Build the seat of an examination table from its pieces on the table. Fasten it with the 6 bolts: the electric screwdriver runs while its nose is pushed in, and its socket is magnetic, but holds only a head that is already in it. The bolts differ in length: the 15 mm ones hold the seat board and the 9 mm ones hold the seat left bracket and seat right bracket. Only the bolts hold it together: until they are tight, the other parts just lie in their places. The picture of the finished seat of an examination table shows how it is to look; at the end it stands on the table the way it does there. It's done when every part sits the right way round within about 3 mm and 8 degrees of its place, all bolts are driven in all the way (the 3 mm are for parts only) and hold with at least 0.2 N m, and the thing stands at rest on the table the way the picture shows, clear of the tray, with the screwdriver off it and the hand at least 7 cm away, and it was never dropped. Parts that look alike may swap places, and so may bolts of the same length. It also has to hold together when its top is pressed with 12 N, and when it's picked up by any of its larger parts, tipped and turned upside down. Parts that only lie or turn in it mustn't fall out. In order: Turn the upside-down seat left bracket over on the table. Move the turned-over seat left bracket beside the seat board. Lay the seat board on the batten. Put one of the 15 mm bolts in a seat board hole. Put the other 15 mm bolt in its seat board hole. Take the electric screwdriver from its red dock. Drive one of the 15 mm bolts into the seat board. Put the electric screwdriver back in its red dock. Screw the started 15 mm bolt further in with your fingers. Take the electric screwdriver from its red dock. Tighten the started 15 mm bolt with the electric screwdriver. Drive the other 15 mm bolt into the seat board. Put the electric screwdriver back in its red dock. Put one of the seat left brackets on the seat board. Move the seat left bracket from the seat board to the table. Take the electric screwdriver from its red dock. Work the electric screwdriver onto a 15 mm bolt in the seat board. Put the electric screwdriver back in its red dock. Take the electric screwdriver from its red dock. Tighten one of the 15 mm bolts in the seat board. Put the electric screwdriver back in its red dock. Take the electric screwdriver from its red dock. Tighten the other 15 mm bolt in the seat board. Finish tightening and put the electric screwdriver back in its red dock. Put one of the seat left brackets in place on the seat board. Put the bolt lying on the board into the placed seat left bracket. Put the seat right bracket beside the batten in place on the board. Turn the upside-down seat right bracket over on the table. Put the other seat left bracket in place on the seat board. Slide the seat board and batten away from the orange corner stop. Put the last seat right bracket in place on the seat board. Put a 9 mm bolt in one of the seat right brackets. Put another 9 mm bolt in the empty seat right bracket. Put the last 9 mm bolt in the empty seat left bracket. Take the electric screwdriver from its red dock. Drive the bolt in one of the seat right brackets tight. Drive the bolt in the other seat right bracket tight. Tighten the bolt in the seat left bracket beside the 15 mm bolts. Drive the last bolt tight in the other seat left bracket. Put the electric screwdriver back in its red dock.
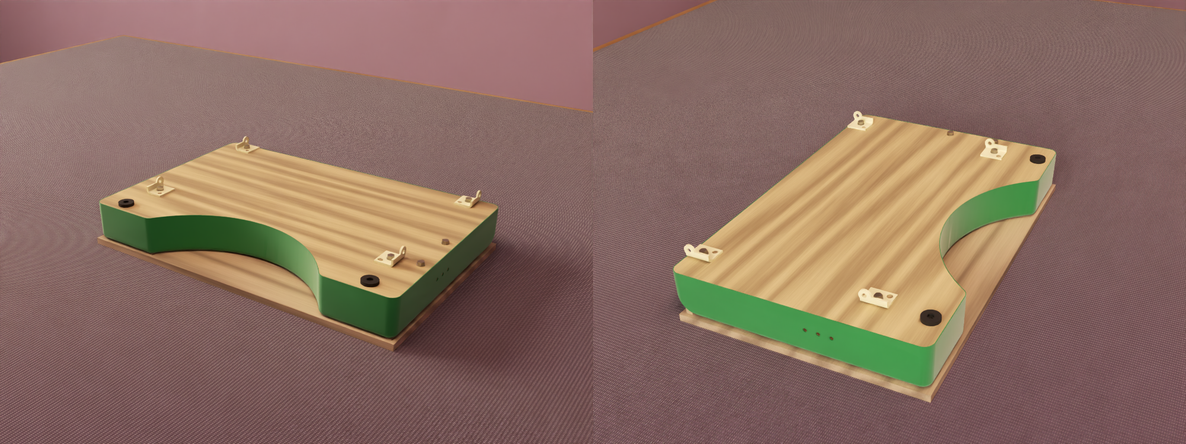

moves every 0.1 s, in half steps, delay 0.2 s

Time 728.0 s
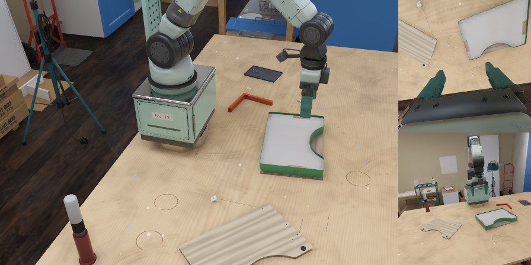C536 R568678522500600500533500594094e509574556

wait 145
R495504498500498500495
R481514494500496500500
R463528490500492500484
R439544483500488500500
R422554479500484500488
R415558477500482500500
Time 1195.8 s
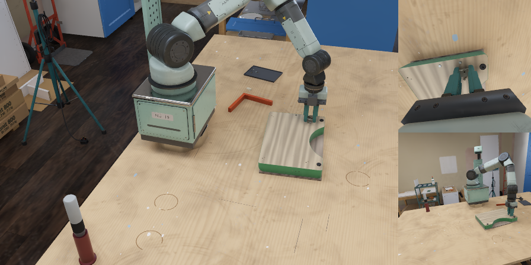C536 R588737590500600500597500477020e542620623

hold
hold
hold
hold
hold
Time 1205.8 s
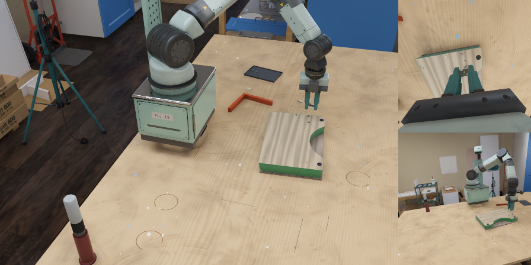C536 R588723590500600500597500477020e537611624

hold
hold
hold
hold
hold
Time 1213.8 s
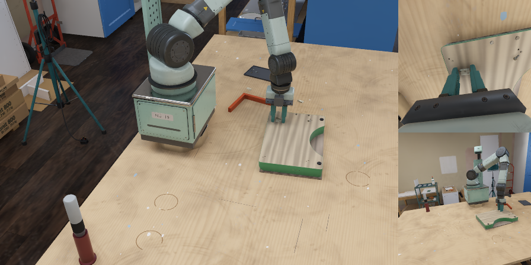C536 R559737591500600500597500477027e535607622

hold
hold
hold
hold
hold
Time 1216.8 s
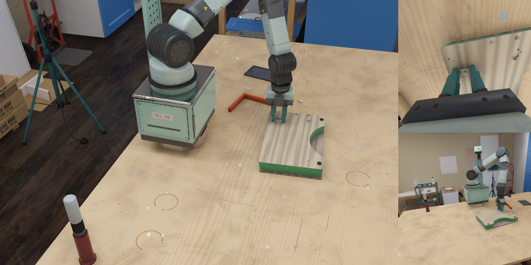C536 R560737591500600500597500477027e535607622

hold
hold
hold
hold
hold
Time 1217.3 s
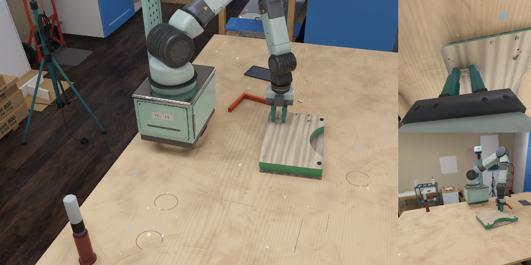C536 R560737591500600500597500477027e535607622

hold
hold
hold
hold
hold
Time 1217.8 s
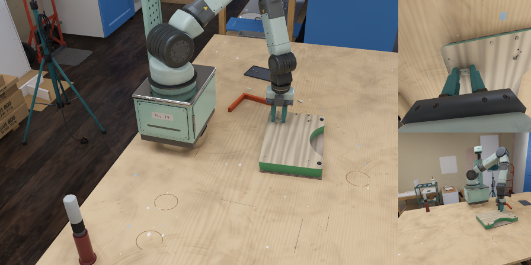C536 R560737591500600500597500477027e535607622

hold
hold
hold
hold
hold
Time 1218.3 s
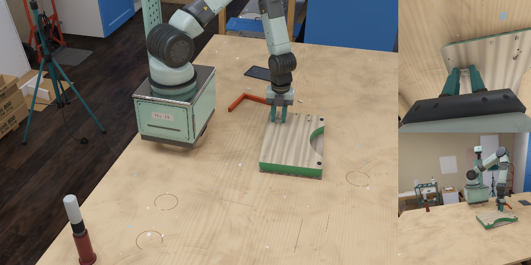C536 R560737591500600500597500477027e535607622

hold
hold
hold
hold
hold
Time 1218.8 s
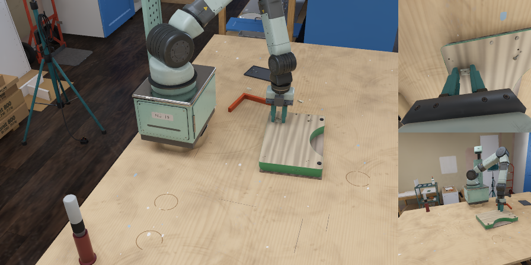C536 R560737591500600500597500477027e535607622

hold
hold
hold
hold
R500504500
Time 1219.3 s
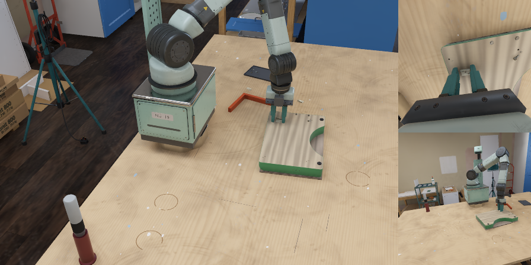C536 R560737591500600500597500477027e535607622

hold
hold
hold
hold
hold
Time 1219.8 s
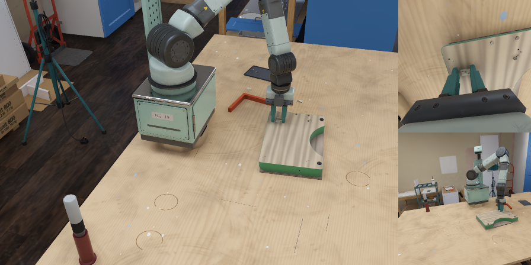C536 R560737591500600500597500477027e535607622

hold
hold
hold
hold
hold
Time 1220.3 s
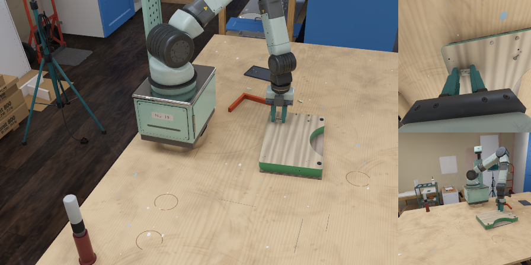C536 R560737591500600500597500477027e535607622

hold
hold
hold
hold
hold
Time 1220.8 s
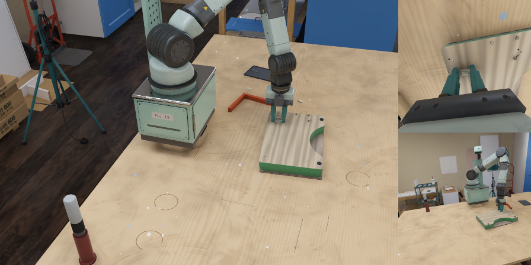C536 R560737591500600500597500477027e535607622

hold
hold
hold
hold
hold
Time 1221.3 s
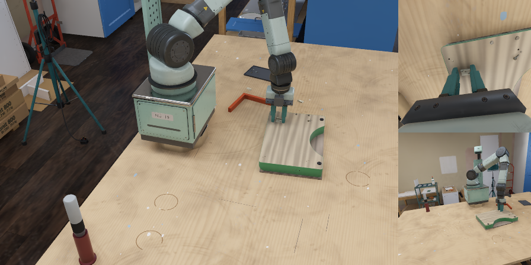C536 R560737591500600500597500477027e535607622

hold
hold
hold
hold
hold
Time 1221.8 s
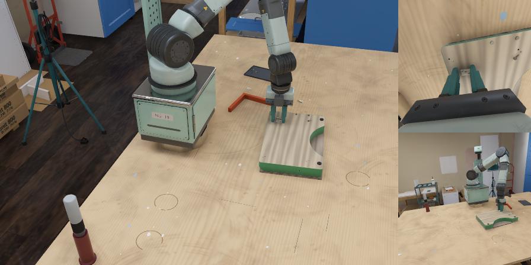C536 R560737591500600500597500477027e535607622

hold
hold
hold
hold
hold
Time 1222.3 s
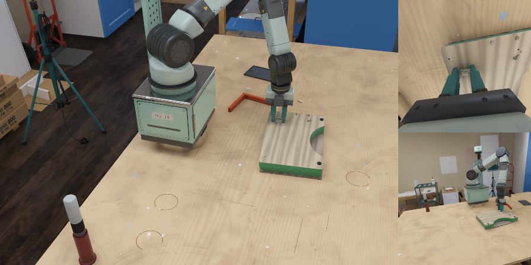C536 R560737591500600500597500477027e535607622

hold
hold
hold
hold
hold
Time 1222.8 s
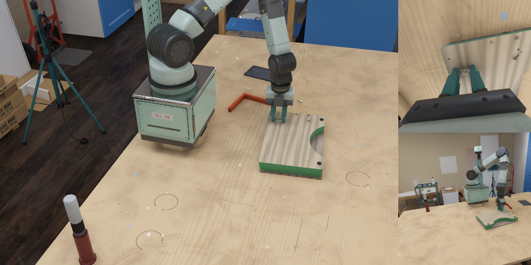C536 R560737591500600500597500477027e535607622

hold
hold
hold
hold
hold
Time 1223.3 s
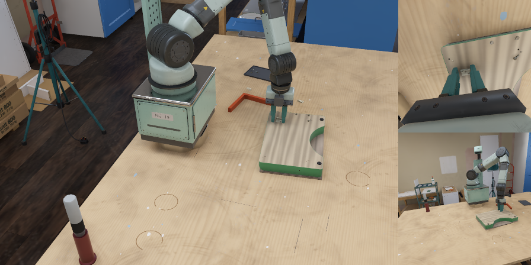C536 R560737591500600500597500477027e535607622

hold
hold
hold
hold
hold
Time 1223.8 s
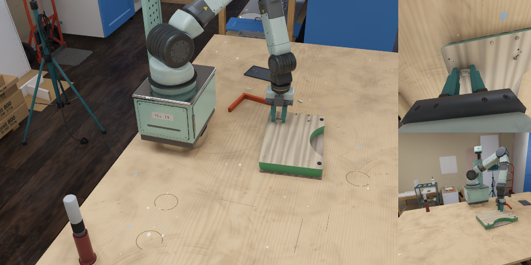C536 R560737591500600500597500477027e535607622

hold
hold
hold
hold
hold
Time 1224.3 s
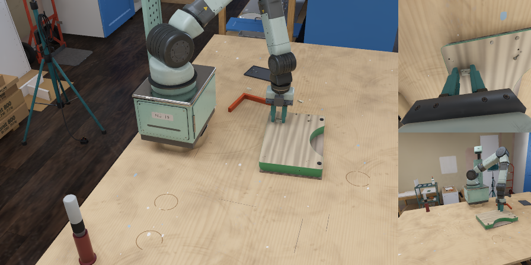C536 R560737591500600500597500477027e535607622

hold
hold
hold
hold
hold
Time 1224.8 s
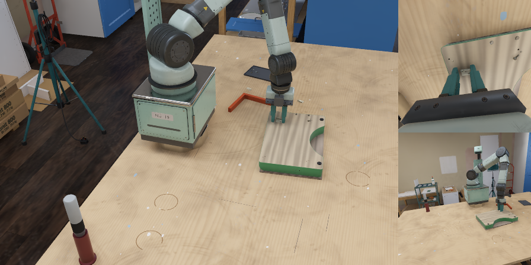C536 R560737591500600500597500477027e535607622

hold
R500500500500500500500
hold
hold
hold
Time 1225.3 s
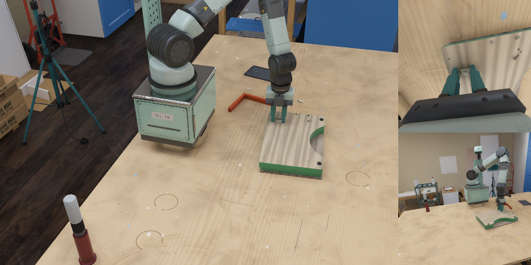C536 R559737591500600500597500477027e535607622

hold
hold
hold
hold
hold
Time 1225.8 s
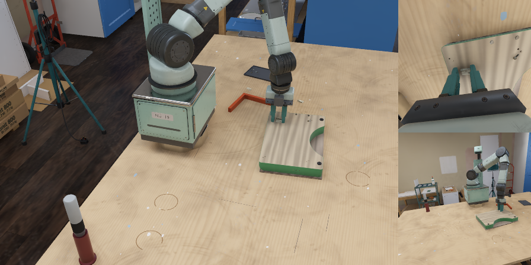C536 R559737591500600500597500477027e535607622

hold
hold
hold
hold
hold
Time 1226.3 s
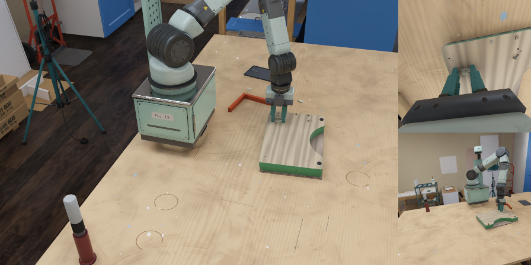C536 R559737591500600500597500477027e535607622

hold
hold
hold
hold
hold
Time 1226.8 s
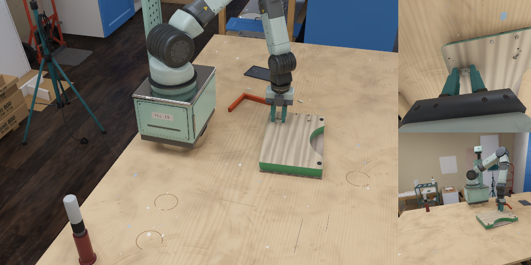C536 R559737591500600500597500477027e535607622

hold
hold
hold
hold
hold
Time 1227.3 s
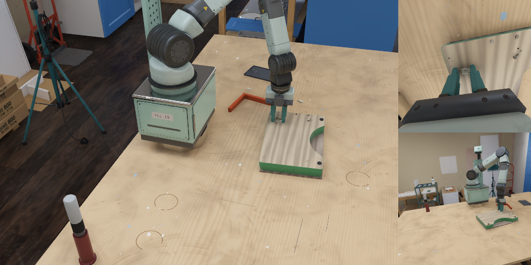C536 R559737591500600500597500477027e535607622

hold
hold
hold
hold
hold
